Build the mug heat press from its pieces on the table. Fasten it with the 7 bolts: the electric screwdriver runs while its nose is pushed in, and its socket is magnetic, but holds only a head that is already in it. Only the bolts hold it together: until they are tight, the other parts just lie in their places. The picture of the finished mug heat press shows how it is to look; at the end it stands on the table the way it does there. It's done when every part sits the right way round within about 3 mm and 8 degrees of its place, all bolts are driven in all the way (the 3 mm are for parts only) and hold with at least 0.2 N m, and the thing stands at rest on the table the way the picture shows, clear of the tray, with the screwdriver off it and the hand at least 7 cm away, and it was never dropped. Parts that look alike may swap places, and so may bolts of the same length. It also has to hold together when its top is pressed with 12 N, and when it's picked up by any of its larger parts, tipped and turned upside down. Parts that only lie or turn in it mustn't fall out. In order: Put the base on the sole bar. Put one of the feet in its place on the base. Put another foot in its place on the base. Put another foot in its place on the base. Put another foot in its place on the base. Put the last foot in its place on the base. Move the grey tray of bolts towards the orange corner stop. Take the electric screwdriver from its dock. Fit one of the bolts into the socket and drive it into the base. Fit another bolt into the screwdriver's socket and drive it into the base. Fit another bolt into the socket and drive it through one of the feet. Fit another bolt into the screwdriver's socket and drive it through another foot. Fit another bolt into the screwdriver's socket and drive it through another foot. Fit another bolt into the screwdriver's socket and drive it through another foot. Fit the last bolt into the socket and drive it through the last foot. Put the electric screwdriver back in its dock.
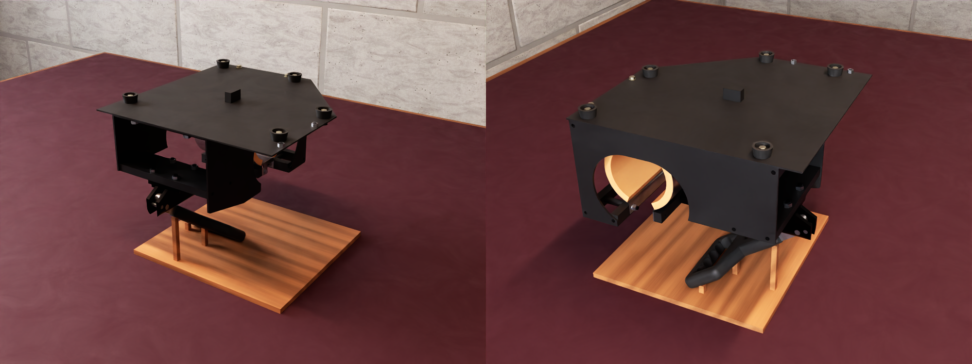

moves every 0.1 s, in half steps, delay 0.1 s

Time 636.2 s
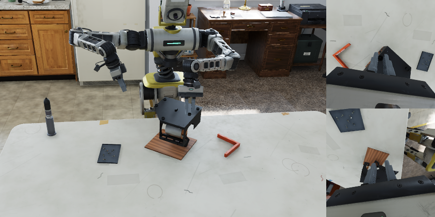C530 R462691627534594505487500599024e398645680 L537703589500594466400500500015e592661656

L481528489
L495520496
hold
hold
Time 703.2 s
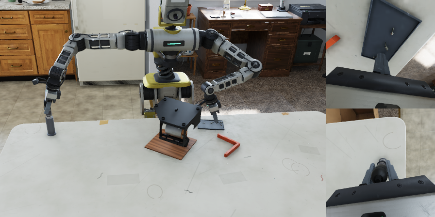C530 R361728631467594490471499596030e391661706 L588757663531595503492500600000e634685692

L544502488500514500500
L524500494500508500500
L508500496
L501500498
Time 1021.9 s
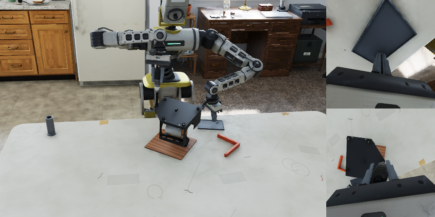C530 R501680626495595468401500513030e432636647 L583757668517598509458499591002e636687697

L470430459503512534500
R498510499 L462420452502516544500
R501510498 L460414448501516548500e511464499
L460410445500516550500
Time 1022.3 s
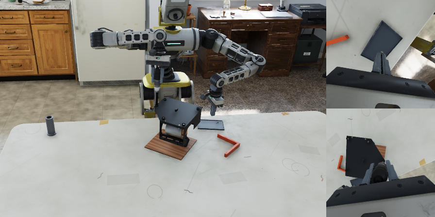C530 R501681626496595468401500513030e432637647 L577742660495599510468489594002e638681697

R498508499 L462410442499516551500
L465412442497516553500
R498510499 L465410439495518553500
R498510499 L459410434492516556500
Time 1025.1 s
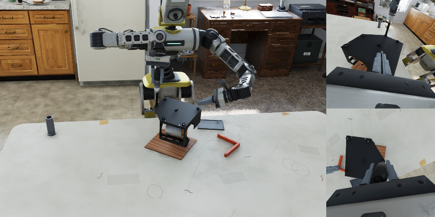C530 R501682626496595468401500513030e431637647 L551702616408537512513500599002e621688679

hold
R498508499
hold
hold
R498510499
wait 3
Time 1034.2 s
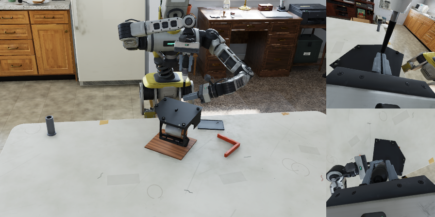C530 R533660616496595468401500513030e466625644 L533697619408537513513500599002e617689675

L499482502
L497482500499500504500
L498484499499500510500
L496486499502500523500
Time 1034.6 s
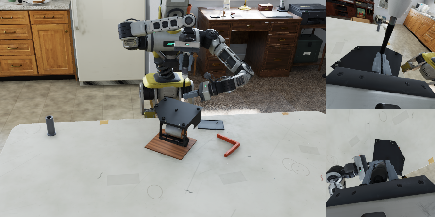C530 R533659616495594467401500514030e466624644 L533695619408537513513500599003e617688675

L494490500504500532500
L494494500505500538500
L496494502505500538500
L496492502504500532500
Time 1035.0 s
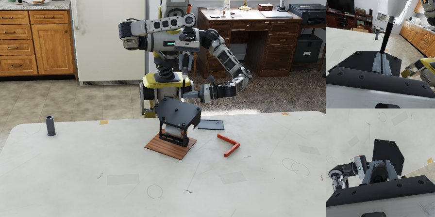C530 R533659616495594467401499514030e466624644 L533694619403519513514500599002e615694677

L496492502504500527500
hold
L497494500501500508500
L498500499
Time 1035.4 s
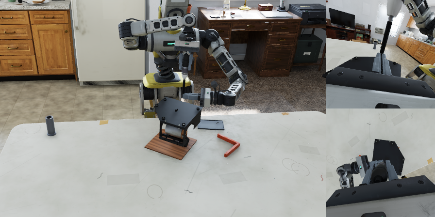C530 R533659616495594468401499513030e466624644 L532694619401502514514500599002e612700679

L498506499
L498506499
hold
hold
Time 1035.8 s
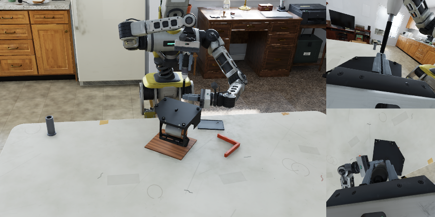C530 R533659616495594467401499514030e466624644 L532695619401500514514500599002e611701679

L500498500
hold
hold
hold
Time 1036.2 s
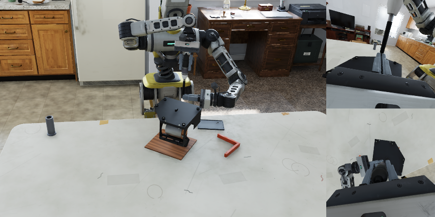C530 R533660616495594467401499514030e466624644 L532695619401500514514500599002e611701679

hold
hold
hold
hold
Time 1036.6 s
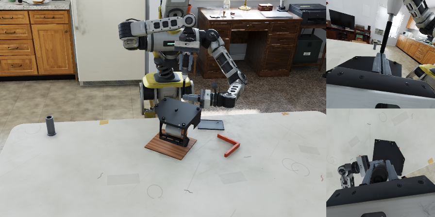C530 R533660616495594467401499514030e466624644 L532695619401500514514500599002e611701679

hold
hold
hold
hold
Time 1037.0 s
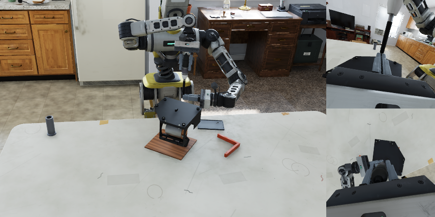C530 R533660616495594467401499514030e466624644 L532695619401500514514500599002e611701679

hold
hold
hold
hold
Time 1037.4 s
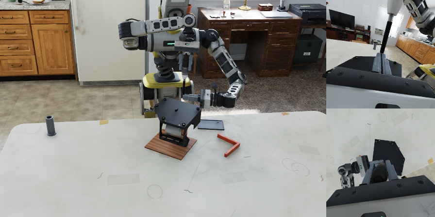C530 R533660616495594467401499514030e466624644 L532695619401500514514500599002e611701679

hold
hold
hold
hold
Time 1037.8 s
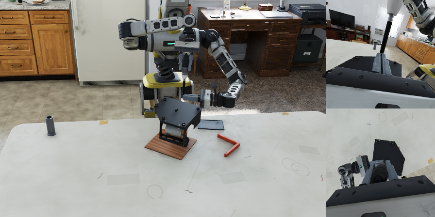C530 R533660616495594467401499514030e466624644 L532695619401500514514500599002e611701679

hold
hold
hold
hold
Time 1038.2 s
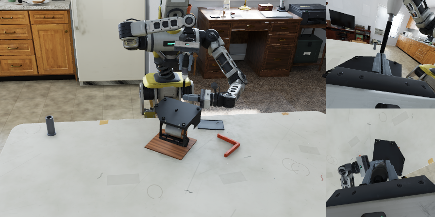C530 R533660616495594467401499514030e466624644 L532695619401500514514500599002e611701679

hold
hold
hold
hold
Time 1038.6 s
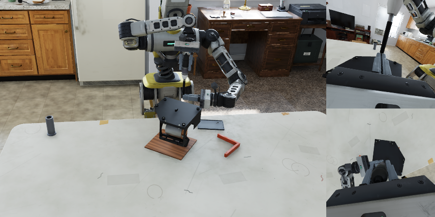C530 R533660616495594467401499514030e466624644 L532695619401500514514500599002e611701679

hold
hold
hold
hold
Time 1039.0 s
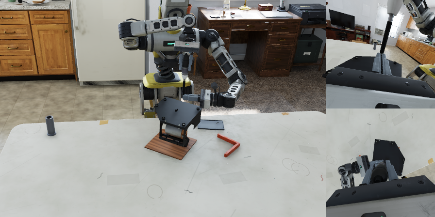C530 R533660616495594467401499514030e466624644 L532695619401500514514500599002e611701679

hold
L500500500502500501490
L503508500
L510518501500500500500
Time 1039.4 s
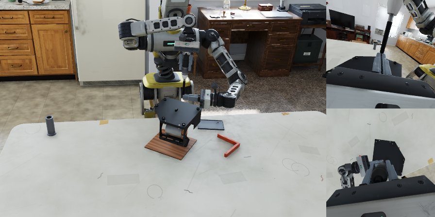C530 R533660616495594467401500514030e466624644 L532695619401500514514500599002e611701679

L533516501498500496500
L555510507496500492500
L558508531490500481500e558478528
L550512555483502465500
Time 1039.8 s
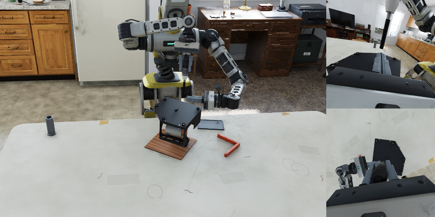C530 R533661616496595468401500513030e466625644 L539697619401503514514501599001e614700681

L550522574476504448500
L554538582471506439500
L555568580470510433500
L553590574470514430500
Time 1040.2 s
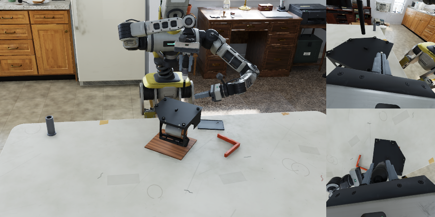C530 R533660616496595468401500513030e466625644 L550702634408538512518512598002e631691692

L548604564471516429500
L544610556474516431500
L540612552477518434500
L538610548480518436500
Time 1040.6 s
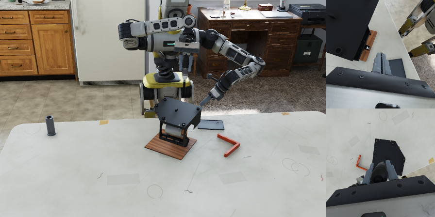C530 R533660616496595468401500514030e466625644 L560724648441580508537518591002e638685700

L536596538484516445500
L534582528487514453500
L527562520491512464500
L518542515495510472500
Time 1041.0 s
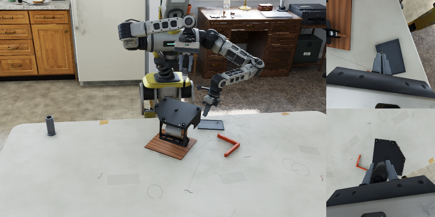C530 R533660616496595468401500514030e466625644 L568745657479598502553510584002e637688699

L512530513496506481500
L508524509496504486500
L505522507499504489500
L503520505499504489500
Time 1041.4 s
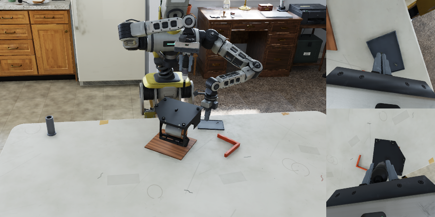C530 R533660616496595468401500513030e466625644 L571752659495600499559504581002e635690698

L505522507498502490500
L505522504498502493500
L503522503
L503520503500500497500
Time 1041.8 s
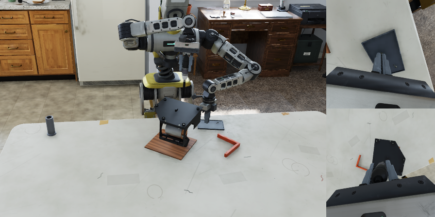C530 R533660616496595468401500513030e466625644 L572757661502600498561501579002e633693697

L500516503
L499510502500500500514
L500504500
hold
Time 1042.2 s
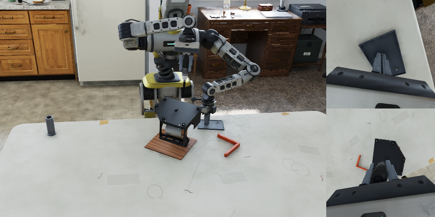C530 R533660616496595468401500513030e466625644 L572761661503600498561500579013e632694697

hold
hold
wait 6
L500492500
L501482498
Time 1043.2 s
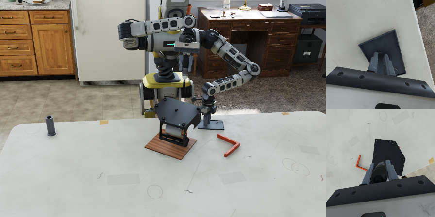C530 R533660616496595468401500514030e466625644 L572761661503600498561500579016e632694697

L505474497
L507474498
L506484500
hold
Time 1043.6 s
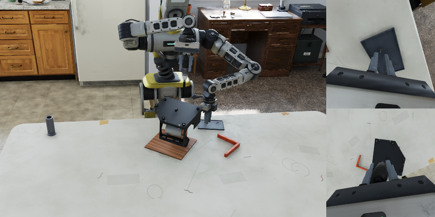C530 R533660616496595468401500513030e466625644 L573756660503600498561500579016e634692697

hold
hold
hold
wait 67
L498504499500494500500
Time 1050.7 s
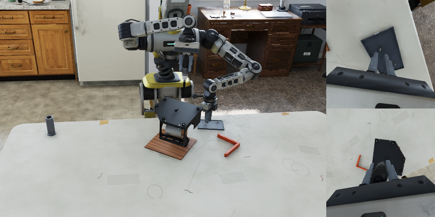C530 R533660616496595468401500513030e466625644 L573755660503600498561500579016e634692697

L498512499500486500500
L497518500500480500500
L494522500500480500500
L494522500500486500500
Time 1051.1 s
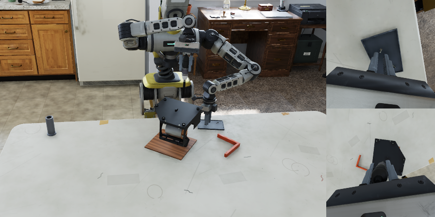C530 R533660616496595468401500513030e466625644 L573758660503600498552500585016e633693697

L497518500500492500500
L497512500
L500506500
hold
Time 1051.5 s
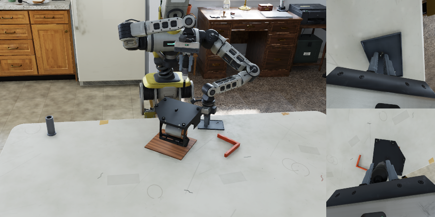C530 R533660616496595468401500513030e466625644 L572761660503600498548500588016e632695697

hold
L500504500500500500484
hold
hold
hold
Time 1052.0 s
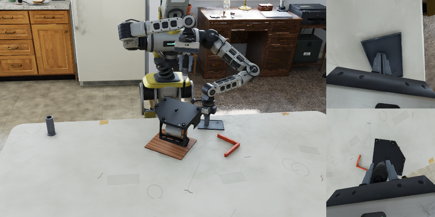C530 R533660616496595468401500513030e466625644 L572761660503600498548500588002e632695698

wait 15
L502494501
L499480502
L495460496500498506500
R499498502 L491444489503496515500
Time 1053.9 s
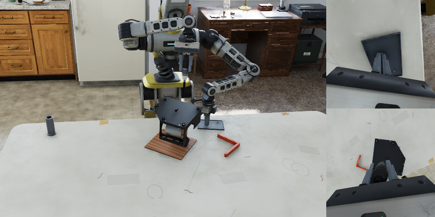C530 R533660616496595468401500513030e466625644 L572759660503600498548500588002e632695697

L486426483507494529500
L480412478509490542500
L477398475510488550500
L474388472511486552500
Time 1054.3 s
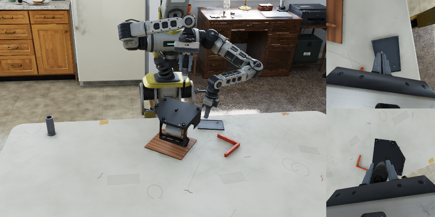C530 R533660616496595468401500514030e466625644 L569744657483599502543506590002e636689699

L469386469513486556500
L466388463516488558500
L463398451518488562500
L455406436521488565500
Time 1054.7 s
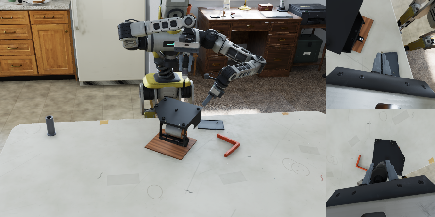C530 R533660616496595468401500513030e466625644 L563720651446584507530511595002e639683701

L449430421524488565500
L444458408522490561500
L441480408520492554500
L441488421518494544500
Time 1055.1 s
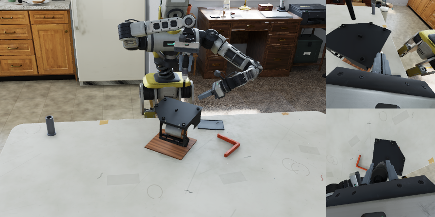C530 R533660616496594468401500514030e466625644 L553705634413549512518507598002e631690692

L438494443514496533500
L434496463509498523500
L437498481506498515500
L451500493
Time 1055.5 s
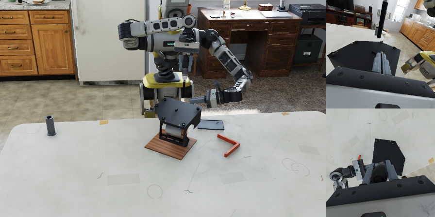C530 R533660616496595468401500514030e466625644 L540702621404523514514501599002e617697681

L472502500
L487500502
hold
hold
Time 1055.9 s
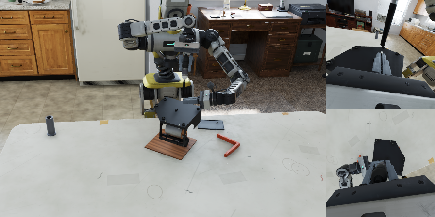C530 R533660616496595468401500513030e466625644 L533702620403520513514500599002e614699679

hold
hold
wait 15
L500498500500500500508
L503488497
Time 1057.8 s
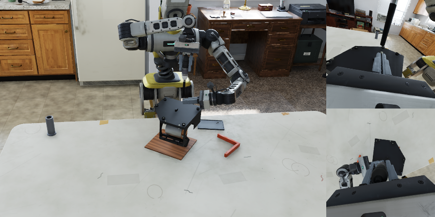C530 R533660616496595468401500513030e466625644 L533702620403520513514500599002e614699679

L502478494
L501476496
L500478497
L501480498
